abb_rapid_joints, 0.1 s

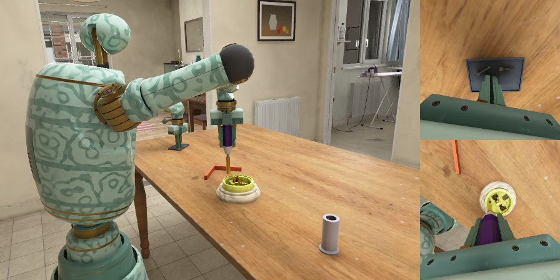R joints 128 41 -116 115 -101 89 -16, 461 -177 191, 1 0 -100, 84 -54 1, 32. L joints 84 56 -88 65 112 -88 147, 559 473 16, 0 0 -100, 93 38 0, 4. Torso joints 247. Base. Camera -106 -1048 486, 48 84 -26, 86 -50 -4
T_ROB_R: MoveAbsJ [128.4,40.7,-116.3,114.9,-101.2,88.8,-15.6], vmax, fine, tool0;
T_ROB_R: g_MoveTo 32.2;
T_ROB_L: MoveAbsJ [83.8,56.2,-87.8,64.7,112.2,-88.4,146.8], vmax, fine, tool0;
T_ROB_L: g_MoveTo 3.6;
Set_torso [247.4];
Set_base [0.0,0.0,0.0];

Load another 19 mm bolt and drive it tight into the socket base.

T_ROB_R: MoveAbsJ [128.3,40.6,-116.0,114.8,-101.0,88.7,-15.1], vmax, fine, tool0;
T_ROB_R: g_MoveTo 22.3;
T_ROB_L: MoveAbsJ [84.0,56.3,-87.7,64.8,112.4,-88.7,146.9], vmax, fine, tool0;
T_ROB_L: g_MoveTo 0.0;
